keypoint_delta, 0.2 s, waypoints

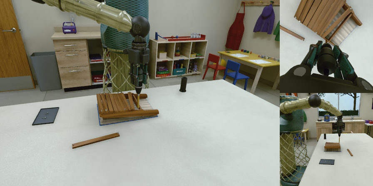R 0 300 736, 0 100 0, 80 0 60, 35. Base. Camera 517, 1 45 89, 100 -2 0

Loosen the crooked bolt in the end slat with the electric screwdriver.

R501500500522500493475500506 B500500500
